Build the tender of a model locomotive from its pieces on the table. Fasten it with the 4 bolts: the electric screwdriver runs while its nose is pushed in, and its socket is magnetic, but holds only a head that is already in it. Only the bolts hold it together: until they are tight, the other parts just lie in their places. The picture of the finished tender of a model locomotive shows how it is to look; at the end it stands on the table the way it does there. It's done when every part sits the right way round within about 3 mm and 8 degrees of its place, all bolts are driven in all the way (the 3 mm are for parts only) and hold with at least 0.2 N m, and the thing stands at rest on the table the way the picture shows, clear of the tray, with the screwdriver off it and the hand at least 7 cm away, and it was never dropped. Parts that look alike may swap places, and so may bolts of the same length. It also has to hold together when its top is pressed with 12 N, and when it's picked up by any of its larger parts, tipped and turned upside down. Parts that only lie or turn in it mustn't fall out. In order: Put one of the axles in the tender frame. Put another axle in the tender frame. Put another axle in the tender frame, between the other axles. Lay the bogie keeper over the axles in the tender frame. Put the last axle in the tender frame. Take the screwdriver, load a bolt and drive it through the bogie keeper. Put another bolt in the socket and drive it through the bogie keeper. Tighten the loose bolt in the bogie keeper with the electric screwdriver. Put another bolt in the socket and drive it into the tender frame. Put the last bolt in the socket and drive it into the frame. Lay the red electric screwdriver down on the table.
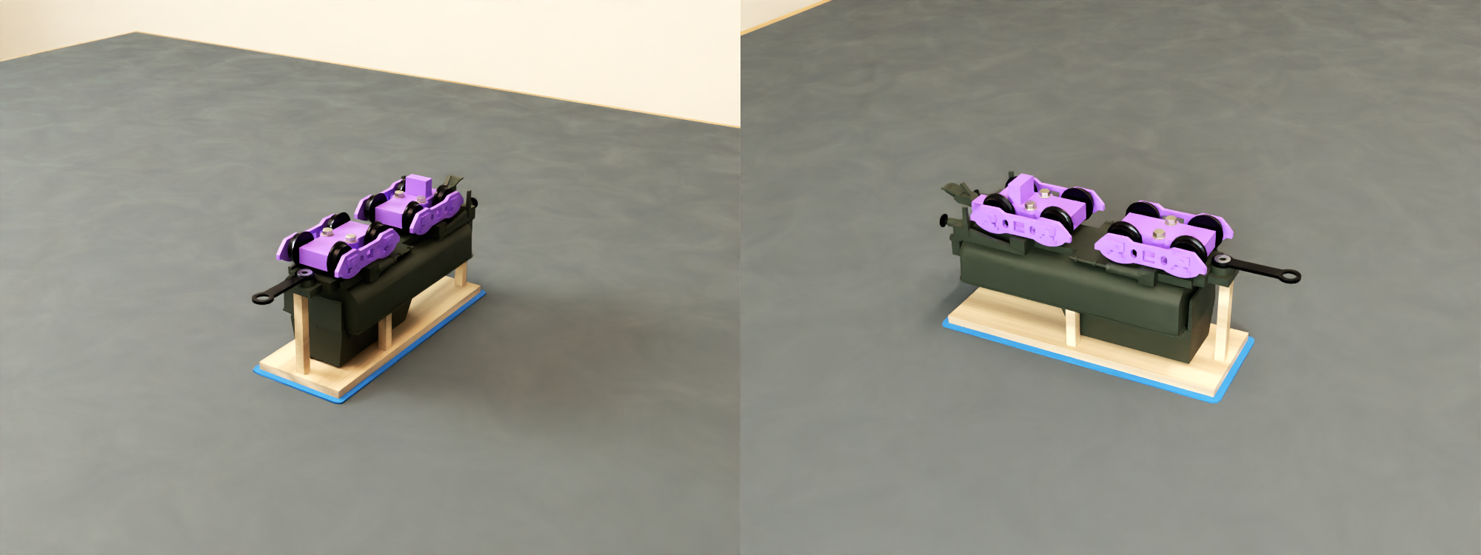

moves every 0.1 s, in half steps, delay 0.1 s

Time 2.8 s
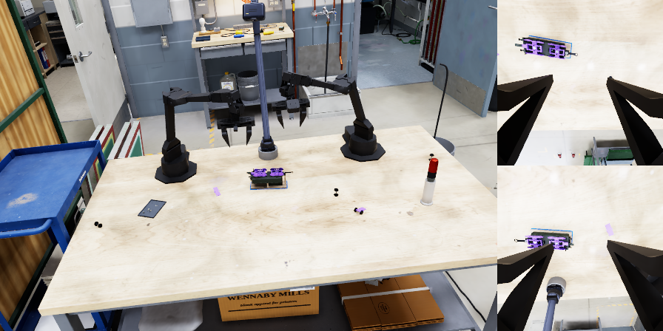C531 R471680603499600500400499492066 L529671618501600501600499508066

R498484501497500497500 L505482503497500505500
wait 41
R498480501 L503476503
R498472501 L502470501
R497460497496500495500 L504464499497498503500
R495450491496502495500 L506466492496494501500
R488452480495508497500 L509480481497484497500
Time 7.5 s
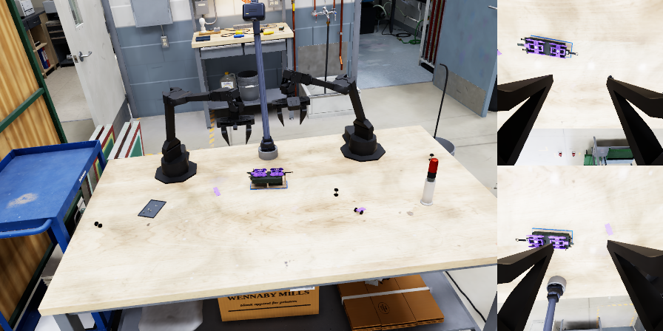C531 R470677602500600500400500492066 L529668618501600500600499509066

R480460464494516500500 L513498465496472493500
R467482443493526504500 L522528452497460488500
R455508421491536507500 L531562439495448483500
R440528405490544509500 L542586434494442479500
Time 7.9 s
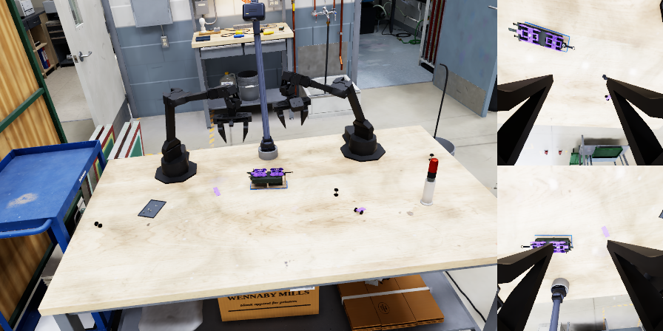C531 R467674596498600498400498503066 L531672612507600500596494527066

R429538395488548510500 L551602431493438475500
R418544392488550510500 L560606433492438473500
R410544394486550510500 L567604435490438474500
R403544401486550510500 L572602440489440474500
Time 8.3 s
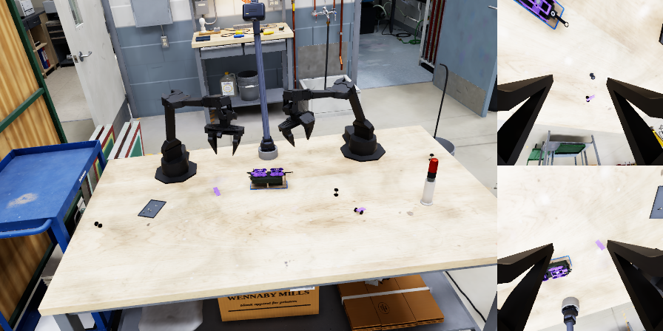C531 R456680580492599493404494529066 L539688602521598501580482557066

R399546406487548512500 L578598447488442472500
R393548410489548512500 L585598455486446473500
R391548414489546512500 L589596462486448473500
R385546418489546512500 L596596471486450473500
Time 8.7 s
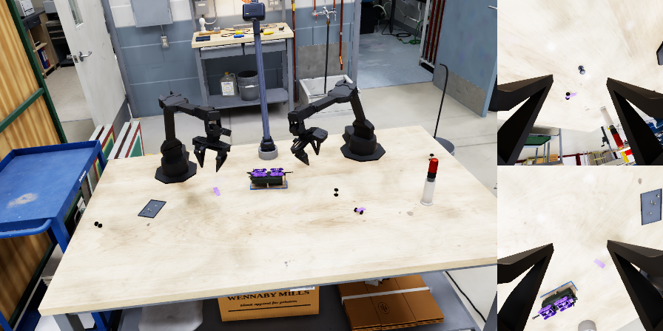C531 R442687567484598490414491550066 L550702596533594503559477577066

R380544422487544514500 L599592476486452473500
R374542430487544514500 L603590483486454473500
R370540437487544514500 L603588488484458473500
R366538446489542513500 L594584494485462475500
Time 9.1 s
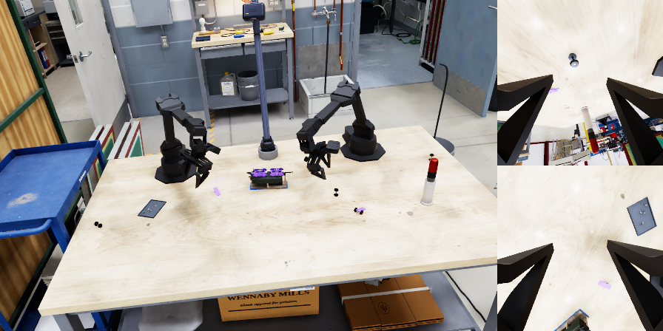C531 R422695555474596490431489571066 L566719593547588508530476593066

R365538455489542513500 L581578498488470479500
R364538461489540513500 L563568501491478484500
R366538467489540513500 L544556502495486489500
R366538473489540513500 L527542501
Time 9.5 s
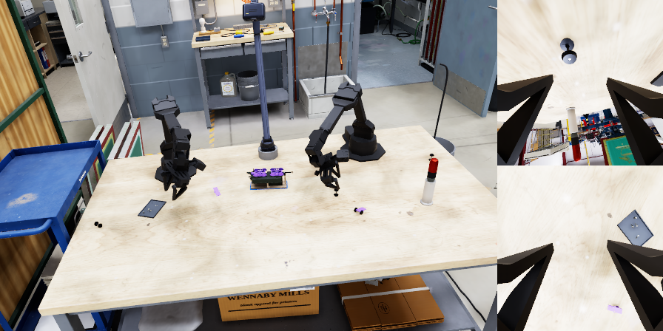C531 R402701548465593491449489585066 L577730593554583511514479597066

R365538478490538515500 L516528500
R363538485490538515500 L508516500498498499500
R361540494492536515500 L506508498
R359540502492536515500
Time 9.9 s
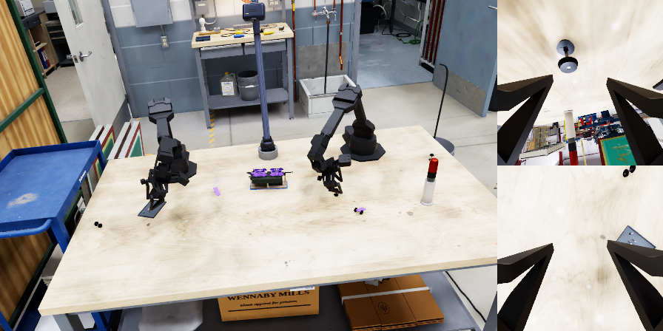C531 R382708545457590495469490594066 L578735593555583511512479597066

R359538509492536515500
R359538515492534515500
R360538519492534515500
R360538525494532514500
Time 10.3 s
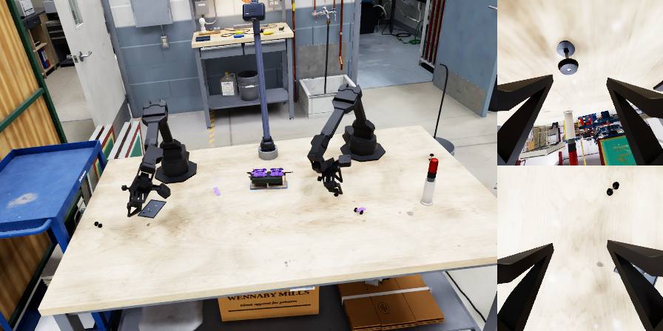C531 R364714546451587500485492599066 L578735593555583511512479597066

R361538531494532514500
R361536539494532514500
R366536546494532514500
R369536551495532512500
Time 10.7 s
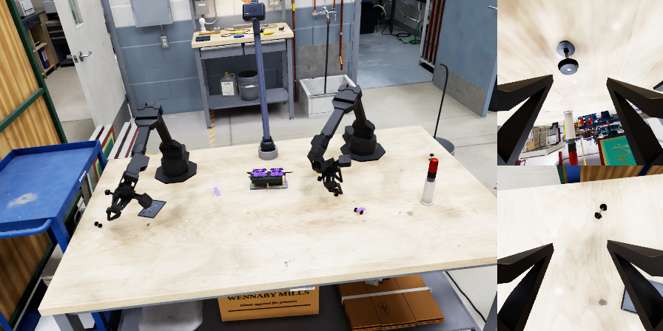C531 R343720551446584506503495600066 L578735593555583511512479597066

R375536558495530512500
R388540559495526512500
R403544554496522509500
R425544542498516507500
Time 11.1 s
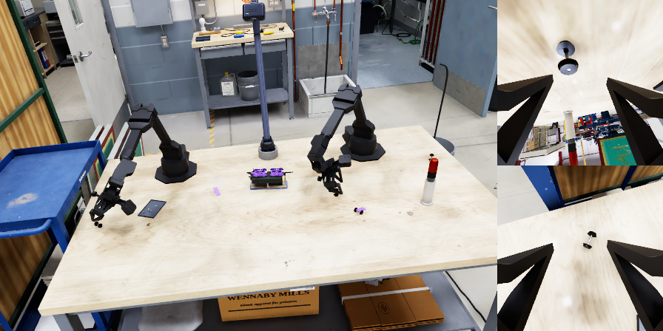C531 R325726559442581513520498598066 L578735593555583511512479597066

R446542530497510505500
R468536517499506504500
R482528509
R490518503
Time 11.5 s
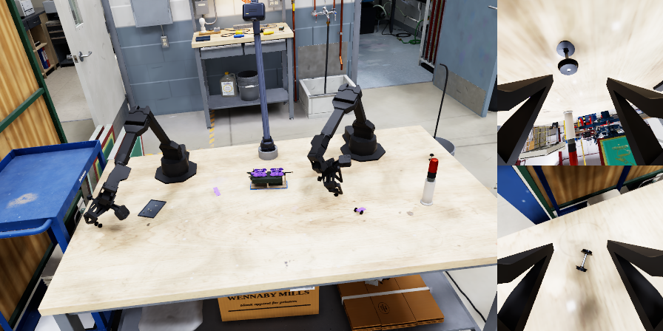C531 R317733564441579517526499597066 L578735593555583511512479597066

hold
hold
hold
hold
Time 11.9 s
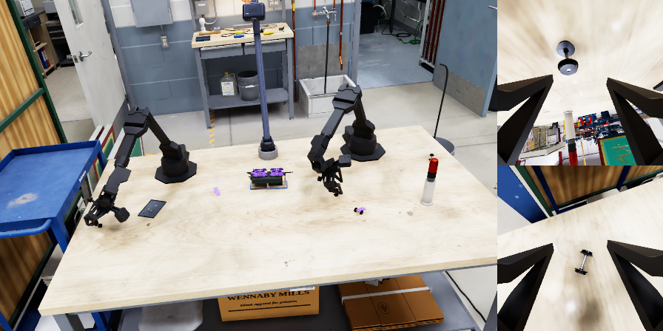C531 R316735564441579517526498597066 L579735593555583511512479597066

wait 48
L499492496
L496476493495500504500
L491462490492502502500
L485462490491502496500
L478464489488504487482
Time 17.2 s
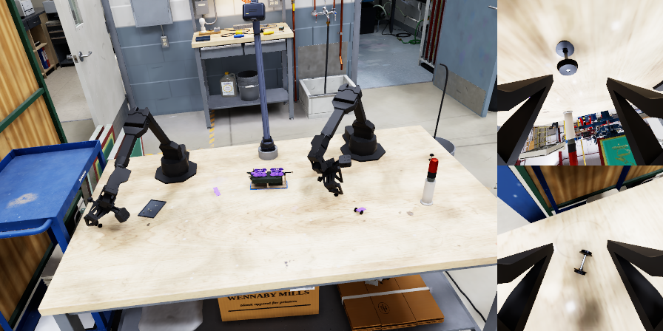C531 R316736564441579517526498597066 L579735593555583511512479597066

L466468491480504474500
L456478492473506464470
L450488493467508457500
L448494494463510456500
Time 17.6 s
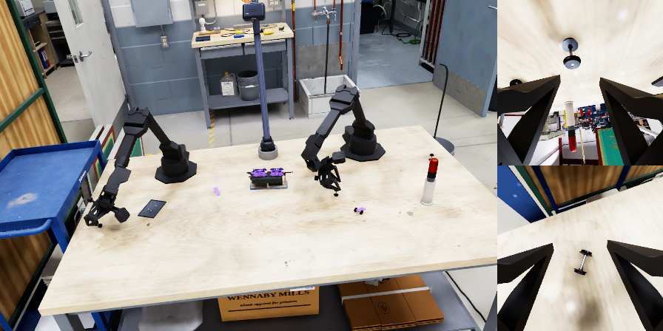C531 R316736564441579517526498597066 L576731592565576505511485598044

L457498495465510464500
L467500495472508473500
L484494494479506485500
L498488492
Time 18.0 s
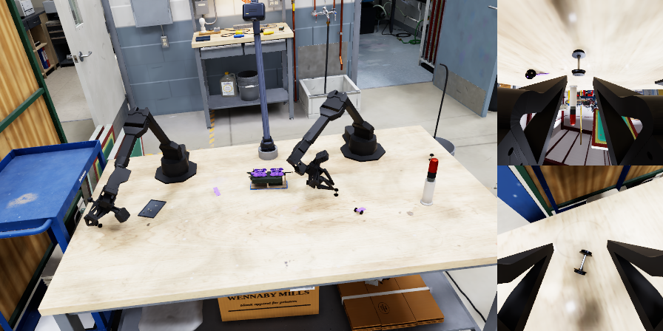C531 R316736564441579517526498597066 L569732592579560490514499599032

L502484493492502500500
hold
hold
L501484496
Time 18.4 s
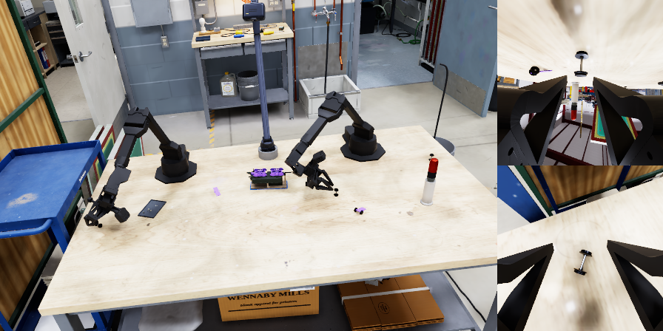C531 R316736564441579517526498597066 L569733592581557487515502599032

hold
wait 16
L501486496
L503488495
L505492495
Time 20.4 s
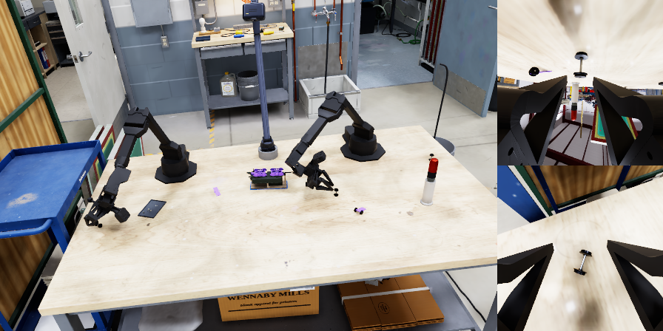C531 R316736564441579517526498597066 L569733592581557486515502599032

L507494494
L507496494
L509496493
L511496495
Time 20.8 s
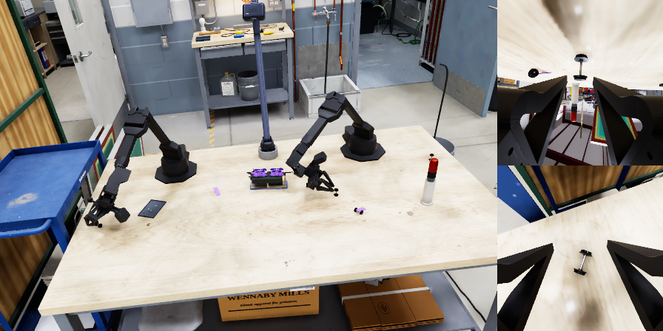C531 R316736565441579517526498597066 L570734592581557486515502599032

L511496495
L511496495
L510494493
L509492493
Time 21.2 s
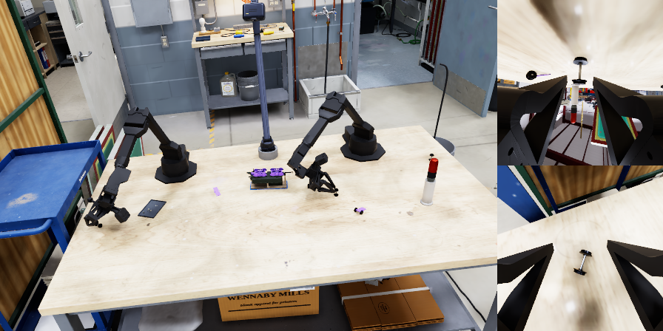C531 R316736565441579517526498597066 L571736592581557486515502599032

L506490492
hold
hold
hold
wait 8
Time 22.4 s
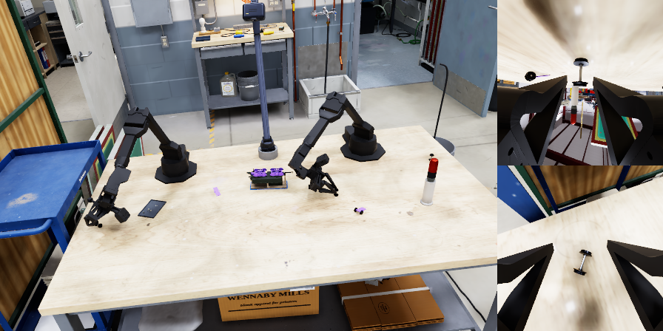C531 R316736565441579517526498597066 L572736591581557486515502599032

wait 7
L501486496496500501496
hold
L501486496496500501496
hold
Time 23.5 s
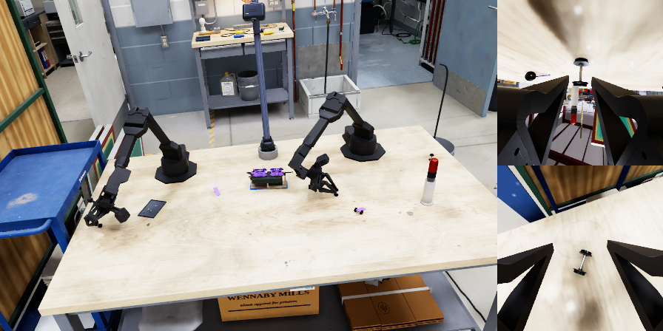C531 R316736565442579517526498597066 L572736591581557486515502599024

L501488496496500501496
hold
L501488496497500503496
hold
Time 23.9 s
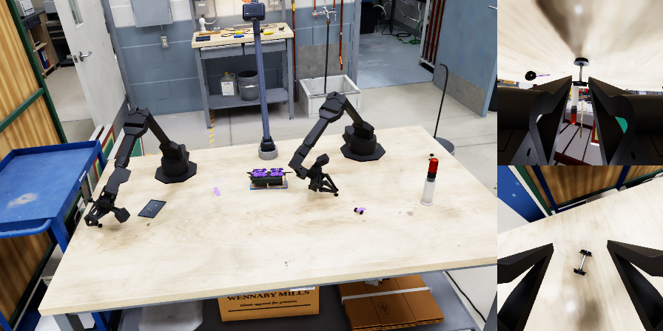C531 R316736565442579517526498597066 L572736591581557486515502599019

L501488496497500503496
hold
hold
hold
R497490497
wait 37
L499486496
L496474495
L493456491493500506500
L493440490500504508500
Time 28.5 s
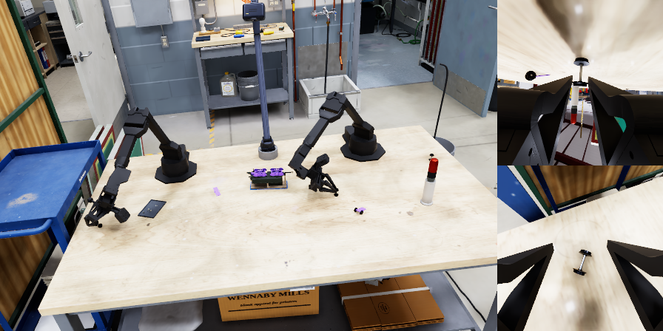C531 R316736565442579517526498597066 L573736591581557486515502599019

L490428488507510510500
L490424488524520512500
L493432490543530511500
L493448490561544510500
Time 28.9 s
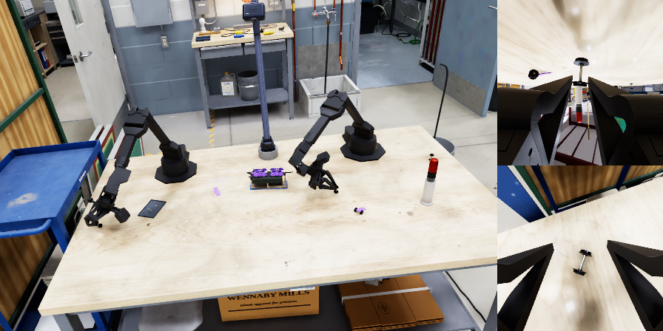C531 R316736565442579517526498597066 L572732591580559487523491597019

L491460490574554512500
L488468489583562514500
L488470489586568517500
L488470489585572520500
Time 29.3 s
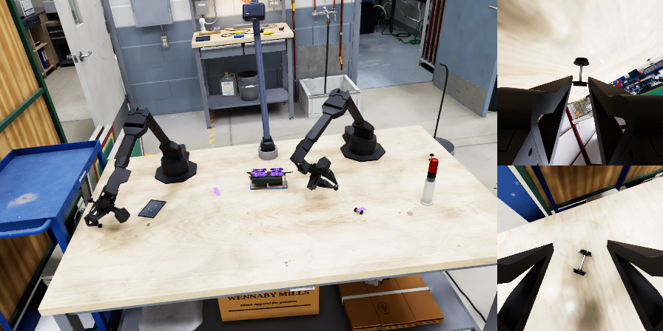C531 R316736565442579517526498597066 L572731591575566493549451572019

L488470489583574520500
L488468487579574523500
L486468487578576526500
L485466485577578528500
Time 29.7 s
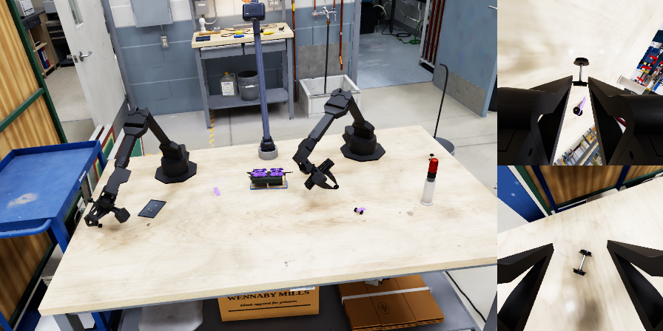C531 R316736565442579517526498597066 L571733591567574502574433505019

L485466485575582529500
L483464484571584532500
L483464484567586533500
L483470484566584533500
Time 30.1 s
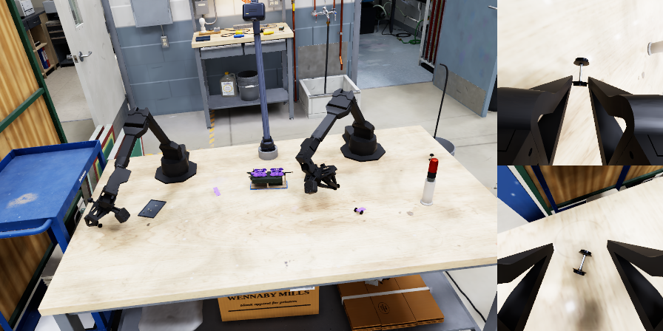C531 R316736565442579517526498597066 L570733591560579508571451450019

L485480485562582535500
L487490489554570530500
L491504490542558525500
L495510495530540517500
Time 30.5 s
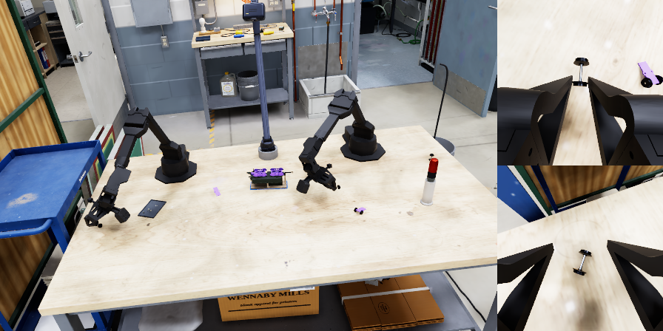C531 R316736565442579517526498597066 L568734590552584514544487411019

L499516498519524509500
L502514499
L504508499505504503500
hold
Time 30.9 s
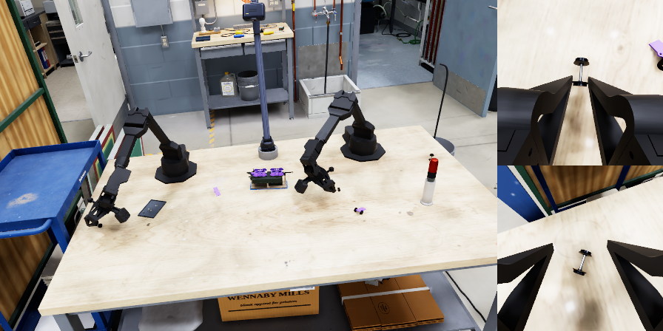C531 R316736565442579517526498597066 L568737590550585517532500405019

L502498499
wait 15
L501496498
L501500498
L501504498
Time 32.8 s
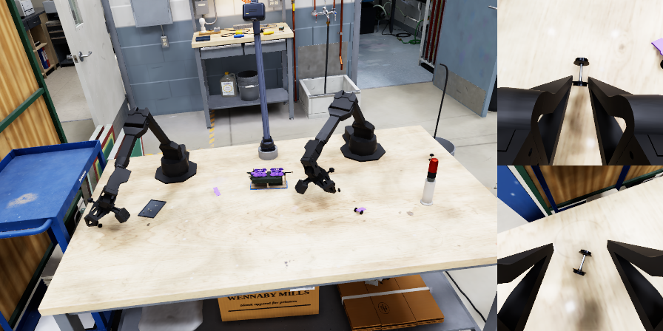C531 R316736565442579518526498597066 L568737590550585517532501405019

L501508498
L502512499
L502514499
L502514499
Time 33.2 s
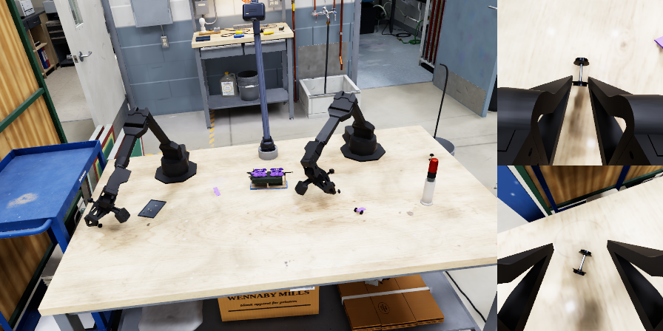C531 R316736565442579518526498597066 L568739590550585517531501405019

L502512499
hold
hold
hold
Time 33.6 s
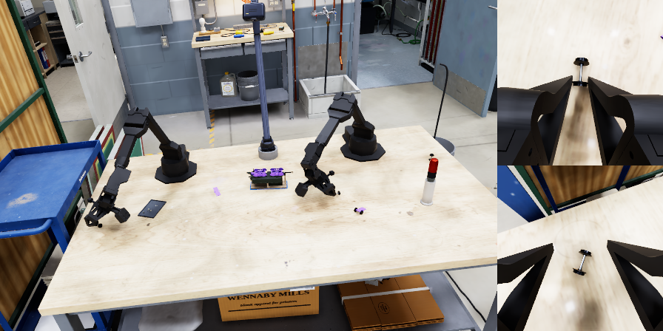C531 R316736565442579518526498597066 L568741591550585517531501405019

hold
hold
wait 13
L501500498498500501515
L501500498498500501511
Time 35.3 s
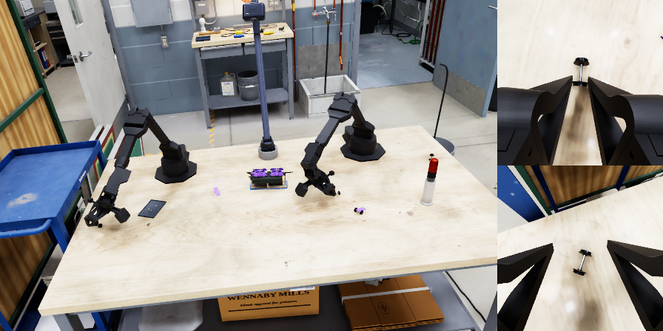C531 R316736565442579518526498597066 L568741591550585517531501405019

hold
hold
hold
hold
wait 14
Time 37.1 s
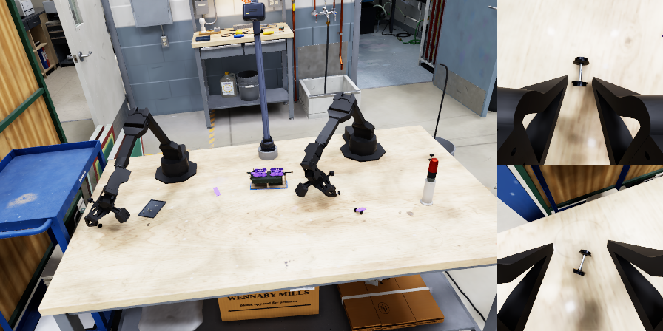C531 R316736565442579518526498597066 L569742591550585517531501405030

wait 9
L499490496
L498474492497500503500
L495454489493498504500
L496438487490492509500
L496424485487480512503
L500420485483460515500
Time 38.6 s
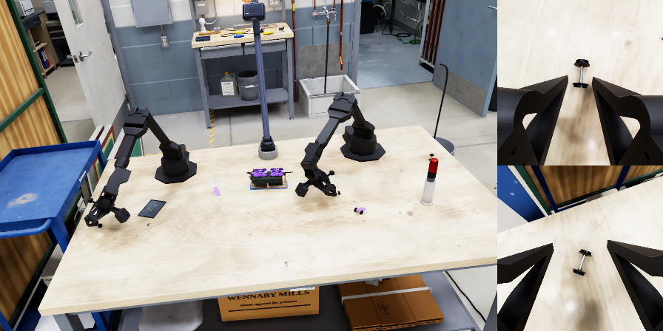C531 R316736565442579518526498597066 L569740591550585518532501405030

L502428485484440517503
L507448488487418514500
L511466488491402513503
L511478487494392510500
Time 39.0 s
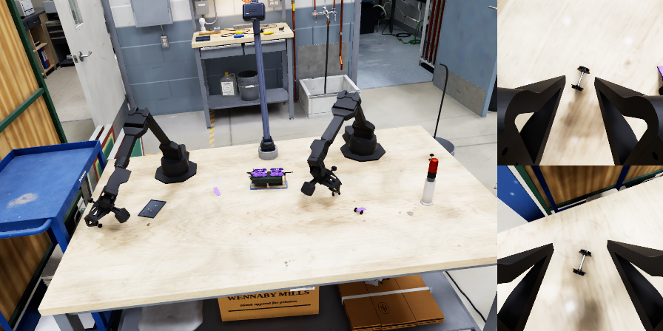C531 R316736565442579518526498597066 L570736591538588529562499421038

L510486485500386508500
L507482481504384505500
L506482477509386504505
L507482479513394503500
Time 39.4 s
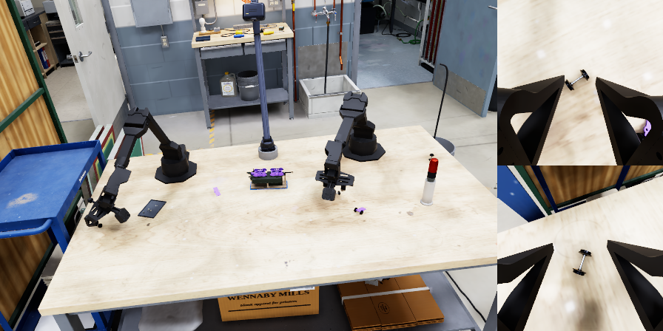C531 R316736565442579518526498597066 L572735590512588546596501472042

L505484482513408503500
L504482484509428504500
L501478487505448503500
L496474493499470504500
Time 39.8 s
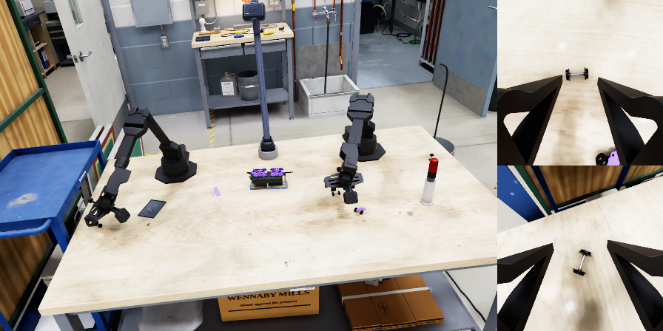C531 R316736565442579518526498597066 L573734587487584552597501524043

L493470496495484505500
L494478500495494504500
L496484499495496504500
L498482499
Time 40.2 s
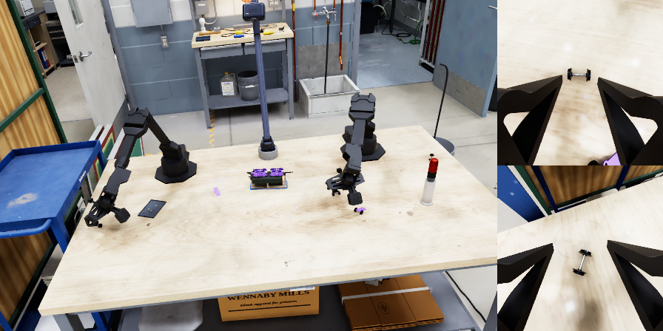C531 R316737565442579518526498597066 L572735588483583553596501530043

hold
hold
hold
L498474494494500502500
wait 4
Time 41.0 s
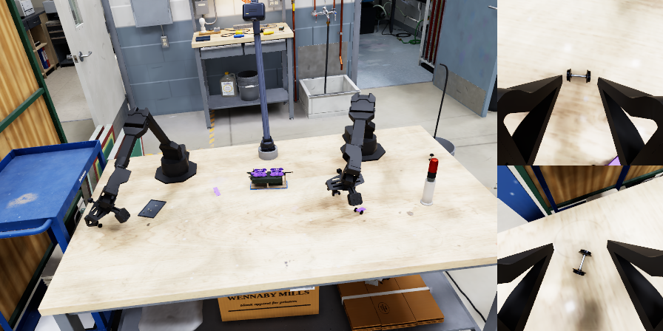C531 R316737565442579518526497597066 L572735588483583553595500530043

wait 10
L496476495
L496478495
L495480497
L493484498
L492488500
L490490503
L492490502
L492488502
